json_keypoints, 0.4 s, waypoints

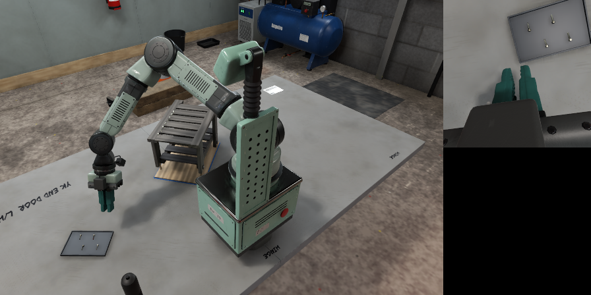R 282 362 874, -29 28 -92, 70 72 0, 11. Camera -491 473 1644, 63 -48 -61, -62 -79 -2
{"arm": {"points": [317.5, 328.3, 984.1, 271.7, 350.6, 874.4, 293.3, 372.8, 874.3]}}

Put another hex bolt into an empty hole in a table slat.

{"arm": {"points": [300.1, 385.1, 914.1, 237.4, 418.8, 816.2, 257.7, 442.3, 816.3]}}
